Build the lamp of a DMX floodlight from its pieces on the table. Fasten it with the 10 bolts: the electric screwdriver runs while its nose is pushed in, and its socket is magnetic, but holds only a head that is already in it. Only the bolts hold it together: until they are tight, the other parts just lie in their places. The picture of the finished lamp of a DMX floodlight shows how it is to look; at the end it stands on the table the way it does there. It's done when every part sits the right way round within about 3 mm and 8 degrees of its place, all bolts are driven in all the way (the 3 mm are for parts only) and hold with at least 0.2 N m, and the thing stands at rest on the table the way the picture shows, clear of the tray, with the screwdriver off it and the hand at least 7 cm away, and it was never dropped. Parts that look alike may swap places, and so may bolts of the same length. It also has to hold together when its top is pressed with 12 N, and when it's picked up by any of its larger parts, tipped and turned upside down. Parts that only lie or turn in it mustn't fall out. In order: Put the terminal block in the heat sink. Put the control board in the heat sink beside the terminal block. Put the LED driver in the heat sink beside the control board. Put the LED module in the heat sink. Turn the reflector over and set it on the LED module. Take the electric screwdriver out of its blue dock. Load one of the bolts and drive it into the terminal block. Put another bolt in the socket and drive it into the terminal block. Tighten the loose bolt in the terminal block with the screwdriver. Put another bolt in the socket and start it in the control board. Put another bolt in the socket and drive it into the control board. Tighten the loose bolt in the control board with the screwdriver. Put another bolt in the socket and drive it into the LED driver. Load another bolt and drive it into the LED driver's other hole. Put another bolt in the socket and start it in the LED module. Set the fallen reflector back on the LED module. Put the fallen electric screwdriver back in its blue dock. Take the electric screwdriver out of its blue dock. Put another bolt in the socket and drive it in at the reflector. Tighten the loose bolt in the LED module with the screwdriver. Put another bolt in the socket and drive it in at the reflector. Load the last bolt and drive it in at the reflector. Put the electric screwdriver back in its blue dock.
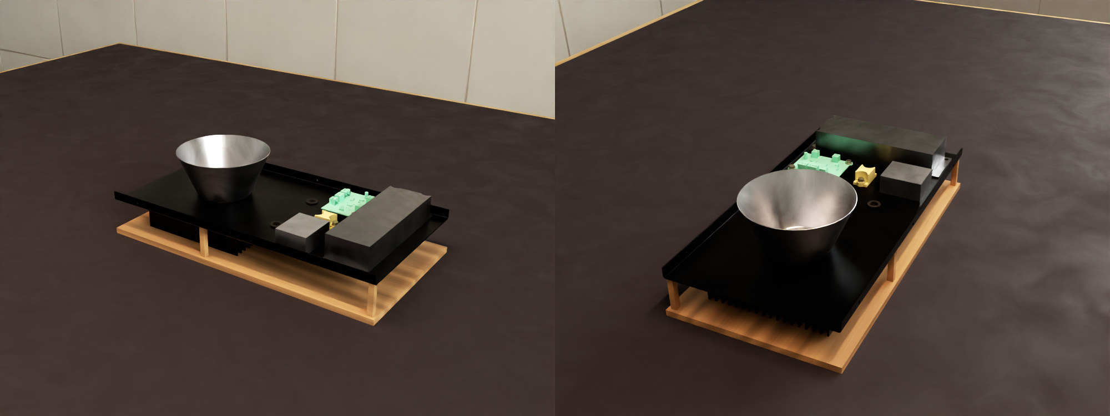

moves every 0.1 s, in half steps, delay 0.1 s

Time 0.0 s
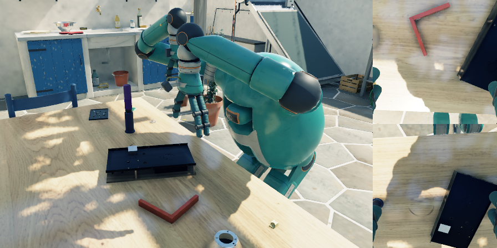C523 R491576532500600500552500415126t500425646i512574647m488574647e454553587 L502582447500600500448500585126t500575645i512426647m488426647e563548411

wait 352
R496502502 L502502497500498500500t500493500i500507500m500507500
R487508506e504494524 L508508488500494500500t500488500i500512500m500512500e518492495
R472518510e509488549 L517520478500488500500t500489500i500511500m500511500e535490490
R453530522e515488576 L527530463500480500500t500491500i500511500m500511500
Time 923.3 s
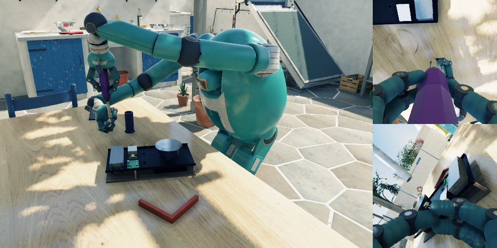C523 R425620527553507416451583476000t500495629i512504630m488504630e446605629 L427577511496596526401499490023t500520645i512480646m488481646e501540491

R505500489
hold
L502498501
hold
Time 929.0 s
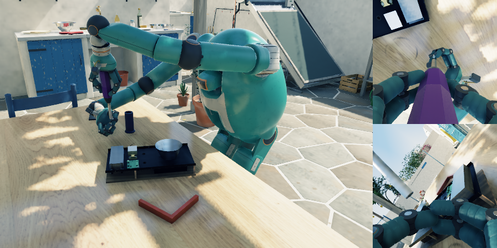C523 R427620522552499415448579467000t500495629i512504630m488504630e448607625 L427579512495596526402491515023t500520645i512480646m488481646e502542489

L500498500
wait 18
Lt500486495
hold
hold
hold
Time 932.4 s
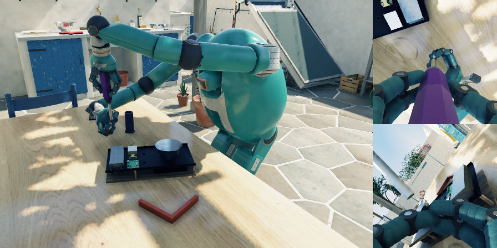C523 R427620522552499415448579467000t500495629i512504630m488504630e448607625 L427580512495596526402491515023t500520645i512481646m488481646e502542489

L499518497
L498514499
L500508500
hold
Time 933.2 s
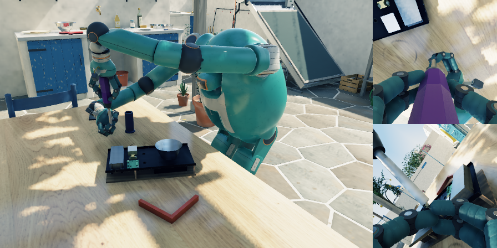C523 R427620522552499415448579467000t500495629i512504630m488504630e448607625 L427584512495596526402491515023t500520645i512481646m488481646e502545488

L501498503
R500498500503500499500
R500498500509500501500 L501500503
R499498502516500501500i500498499
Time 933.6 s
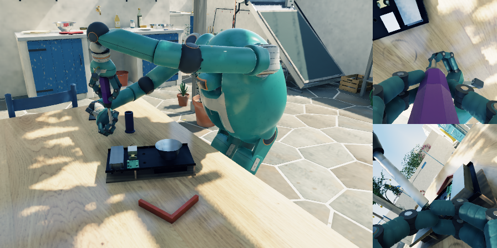C523 R427620522552500415448579468000t500495629i512504630m488504630e448607625 L427584512495596526402491515023t500520645i512481646m488481646e502545488

R501498503523500501500
R499496504526502500500e477468524
R499496504528502501500t500502499
R501498503522500500500 L500496500
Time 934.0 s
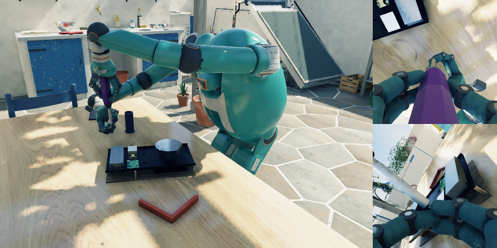C523 R427620523552515416447583483000t500495629i512504630m488504630e445602629 L427584512495596526402491515023t500520645i512481646m488481646e502545488

L501492498
L501484496
L502476494
L501476498
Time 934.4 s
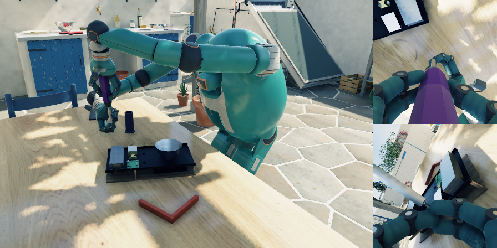C523 R427620523552522417447584489000t500495628i512503630m488504630e442599630 L427582512495596526402491515023t500520645i512481646m488481646e502544488

R500500500t500502499 L502480504
L503486507
L502492504
hold
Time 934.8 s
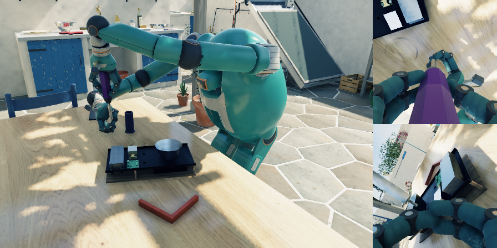C523 R427620523552521417447584489000t500496628i512502629m488504630e442599630 L427579513495596526402491515023t500520645i512481646m488481646e502542489

hold
hold
hold
hold
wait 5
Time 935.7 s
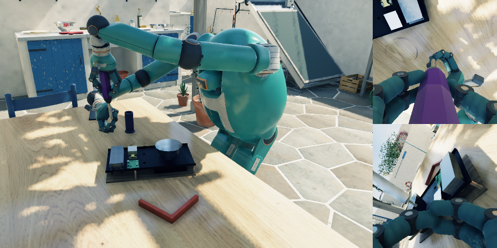C523 R427620523552521417447584489000t500496628i512502629m488504630e442599630 L427579512495596526402491515023t500520645i512481646m488481646e502542489

hold
hold
hold
hold
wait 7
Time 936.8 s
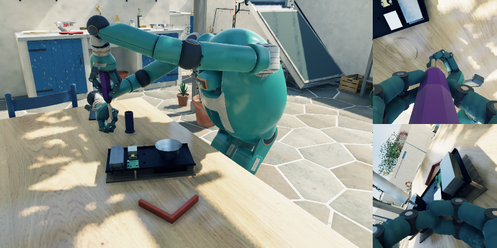C523 R427620523552521417447584489000t500496628i512502629m488504630e442599630 L427579512495596526402491515023t500520645i512481646m488481646e502542489

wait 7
Lm500510497
hold
hold
hold
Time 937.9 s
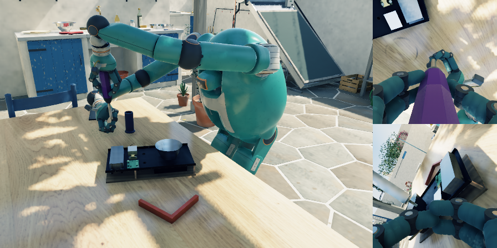C523 R427620523552521417447584489000t500496628i512502629m488504630e442599630 L427579512495596526402491515023t500520645i512481646m488481646e502542489

hold
Li500512496
hold
hold
hold
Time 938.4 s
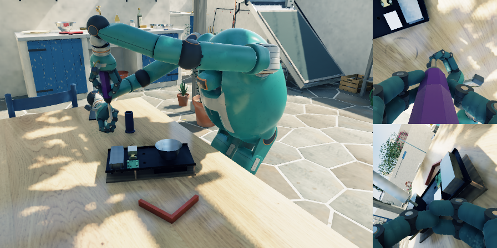C523 R427620523552521417447584489000t500496628i512502629m488504630e442599630 L427579512495596526402491515023t500520645i512480646m488481646e502542489

hold
hold
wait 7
R496498507 L507498497
R491496518 L518500495497500501500
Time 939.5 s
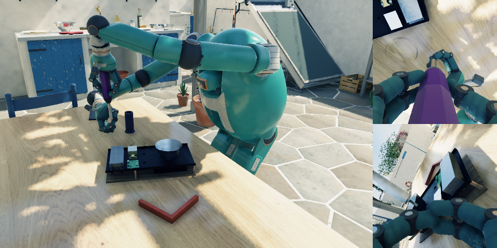C523 R427620523552521417447584489000t500496628i512502629m488504630e442599630 L427579512495596526402491515023t500520645i512480646m488481646e502542489

R481492536500498507500t500501500m500499500 L540504490493500500500
R470490557498496518500t500498500i500503500m500502500 L566508483489500498500
R467492569495492533500t500495501i500506501m500505501 L585510476487500498500
R474498569493486548500t500494501i500507501m500506501 L596510474487500498500
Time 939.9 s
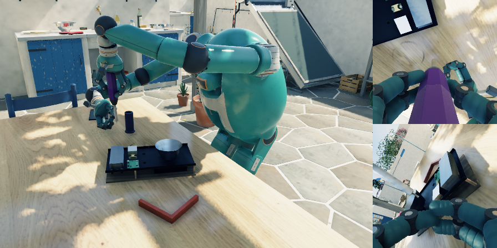C523 R423619530552524418442581487000t500495629i512503629m488504630e442597635 L435580510496598521402492515023t500520645i512480646m488481646e508544480

R478502562493480555500 L601510473485500497500
R481502559493476558500m500502500 L604510472483500496500
R481502559494474556500 L604510472483500496500
R481504559494472553500e493470533 L601512473485500497500
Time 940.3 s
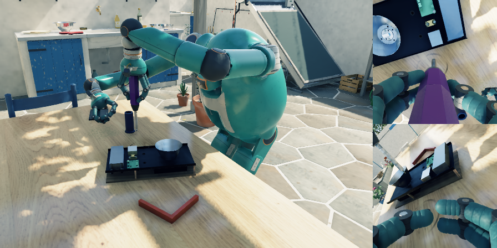C523 R418619544550539423419553474003t500489630i512509630m488510631e440592643 L456583505496599510401495516023t500520645i512480646m488481646e522545465

R482502557494470553500 L596518474485500497500e568494458
R483502556495468552500 L586530478486500496500
R483502556495466552500 L563540484491500496500
R484508557496464550500 L530554494
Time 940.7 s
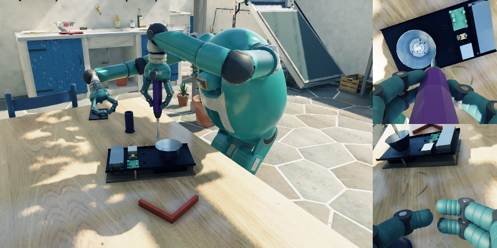C523 R414620555548553430412521457003t500489630i512510630m488510631e439586650 L475587500497600500401497516023t500520645i512480646m488481646e536544456

R482506557497462548500 L506548499
R480506556497460546500 L500534500
R480506556498458544500 L500518500
R482506557499456542500
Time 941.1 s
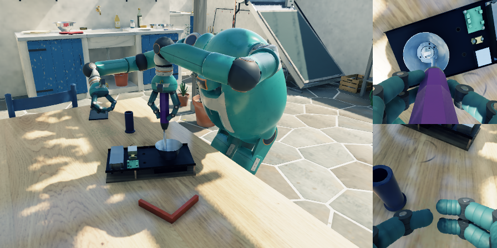C523 R409622569543569441429485431003t500489630i512510631m488510631e439582655 L481598498499600497401499516023t500520645i512480646m488481646e539549454

R483508556500454540500
R483510556500452540500
R484512554501450539500
R484512554501450534500 L500498500
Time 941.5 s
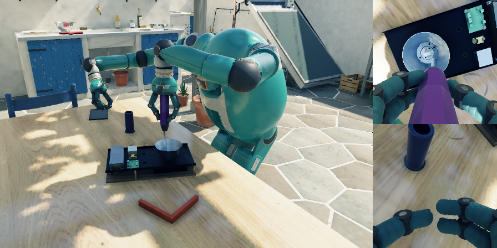C523 R405624581537580454463467413003t500489630i512510631m488510631e439579658 L481599498499600497401499516023t500520645i512480646m488481646e540550454

R484514554503448533500
R483516556504446531500
R484518554505446529500
R484520554507446526500
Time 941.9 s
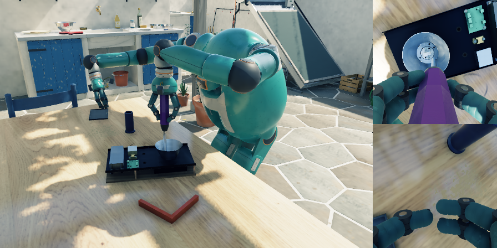C523 R401627593531589468507464407003t500489630i512510631m488510631e440576661 L481599498499600497401499516023t500520645i512480646m488481646e540550454

R482520553508444524500e501484510
R481520552507442522500
R483520551509442520500
R482522553510442518500
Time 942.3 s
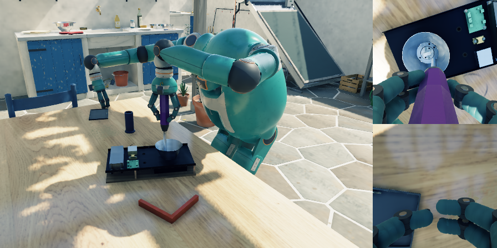C523 R397632605524596483550473418003t500489630i512510631m488510631e440573663 L481599498499600497401499516023t500520645i512480646m488481646e539550454

R484524550511444517500
R485524548511448512500
R489526536509458508500
R493528522507474504500
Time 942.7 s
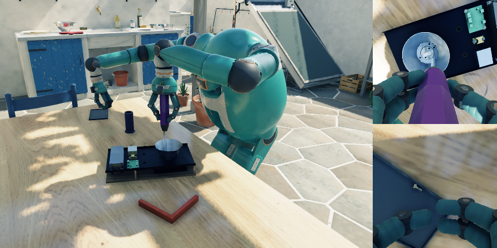C523 R394636615517598497579484440003t500489630i512510631m488510631e441573665 L481599498499600497401499516023t500520645i512480646m488481646e539550454

R499524509
hold
R500502500500500500500
hold
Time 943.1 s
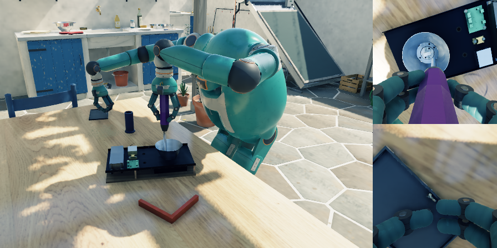C523 R393641619515599503588489453003t500489630i512510631m488510631e441574665 L481599498499600497401499516023t500520645i512480646m488481646e539550454

R500500500
hold
hold
hold
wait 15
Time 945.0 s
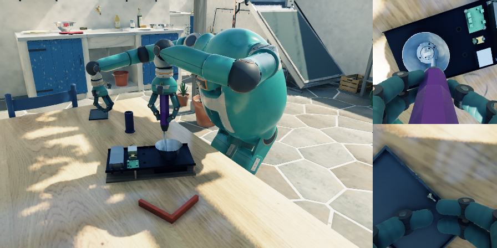C523 R393641619515599503588489453003t500489630i512510631m488510631e441574665 L481599498499600497401499516023t500520645i512480646m488481646e539550454

hold
hold
hold
hold
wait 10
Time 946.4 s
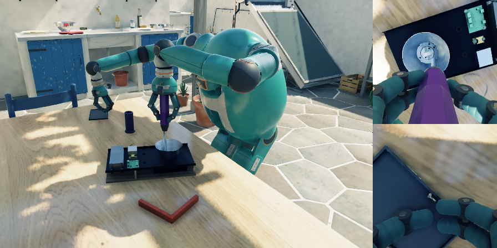C523 R393641619515599503588489453003t500489630i512510631m488510631e441574665 L481599498499600497401499516023t500520645i512480646m488481646e539550454

R501502503
R502514504 L499500502
R503524507499500502500 L499504504
R501526506 L501504503
R501518503 L500502500
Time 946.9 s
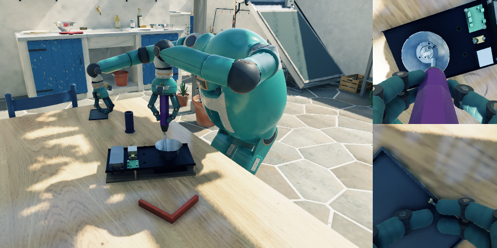C523 R393645620514599503588489453003t500489630i512510631m488510631e441575666 L481600499499600497401499516023t500520645i512480646m488481646e539550454

R500510500 L501502498
Rt500505500i500495500m500495500 L500504500
L500504500
Rt500505500m500495500 L500502500
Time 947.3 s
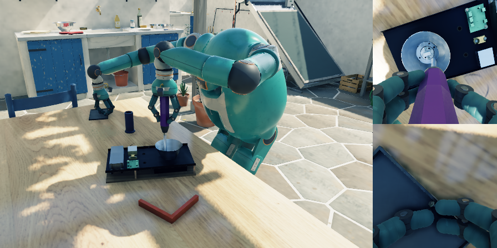C523 R393646620514599503588489453002t500490630i512509630m488509631e442576666 L481601498499600497401499516023t500520645i512480646m488481646e539551454

Rt500501499i500500501m500499499 L500500500
R502502501t500502498i500499500m500499499
R502496501t500502497i500499499m500499498
R502490501t500503498i500498500m500498499
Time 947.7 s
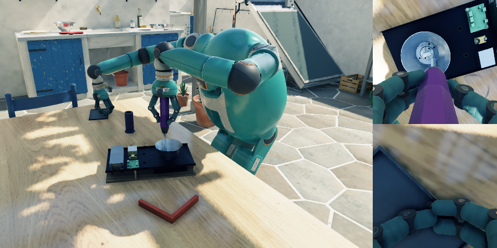C523 R393646620514599503588489453000t500493629i512505629m488505630e442576666 L481601498499600497401499516023t500520645i512480646m488481646e539551454

R500486500
R500486500i500499500
Rt500502499
Ri500499499m500498499
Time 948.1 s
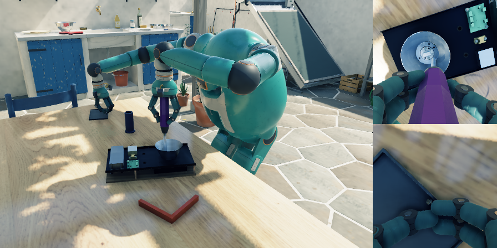C523 R393644620514599503588489453000t500495628i512504630m488504630e442575666 L481601498499600497401499516023t500520645i512480646m488481646e539551454

hold
Rt500502499
hold
hold
Li500511496
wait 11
L500502500
L500506500
L502510501
L502512501
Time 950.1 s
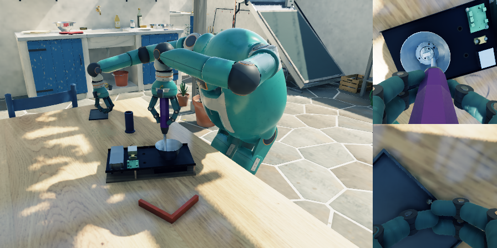C523 R393644620514599503588489453000t500495628i512504629m488504629e442575666 L481602498499600497401499516023t500520645i512480646m488481646e539551454

hold
L500508500500500500500
L500508500t500485494i500512496
Lm500511496
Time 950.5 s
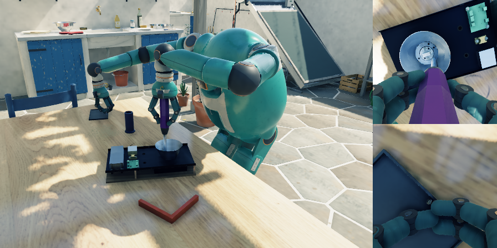C523 R393644620514599503588489453000t500495628i512504629m488504629e442575666 L481603499498600497401499516022t500520645i512481645m488481646e540552454

L501510498
hold
hold
Lt500484494
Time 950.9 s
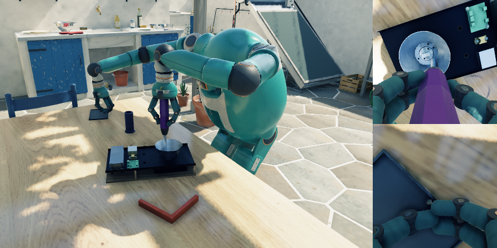C523 R393644620514599503588489453000t500495628i512504629m488504629e442575666 L481603499498600497401499516022t500520645i512481645m488481645e540552454

L500508500i500513496
L500510500
hold
hold
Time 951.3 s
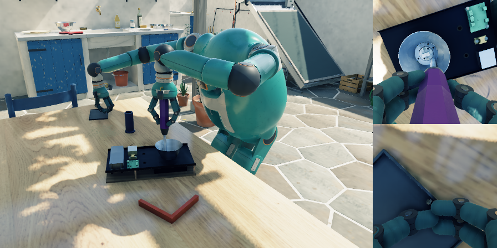C523 R393644620514599503588489453000t500495628i512504629m488504629e442575666 L481603499498600497401499516022t500520645i512481645m488481645e539552454

hold
L503510499
hold
hold
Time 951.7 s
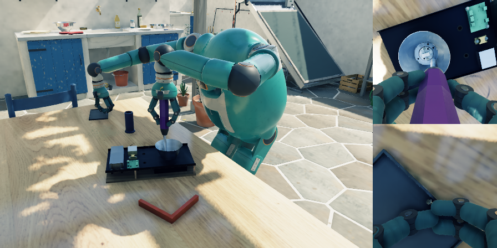C523 R393644620514599503588489453000t500495628i512504629m488504629e442575666 L481603499498600497401499516022t500520645i512481645m488481645e539552454

hold
hold
hold
Le496540502
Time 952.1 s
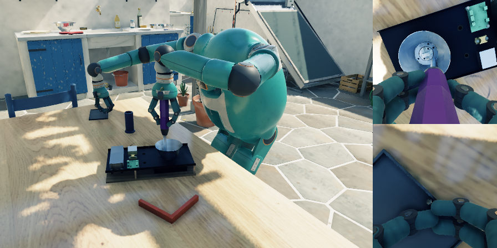C523 R393644620514599503588489453000t500495628i512504629m488504629e442575666 L481604499498600497401498516022t500520645i512481645m488481645e540552453

L501510498
hold
hold
hold
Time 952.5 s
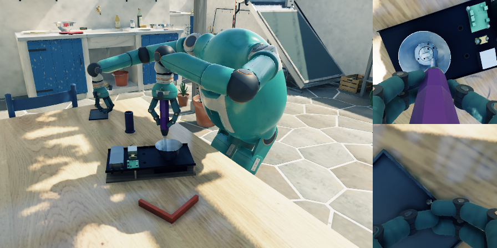C523 R393643620514599503588489453000t500495628i512504629m488504629e442575666 L481604499498600497401498516022t500520645i512481645m488481645e539557454

hold
L500510500
hold
hold
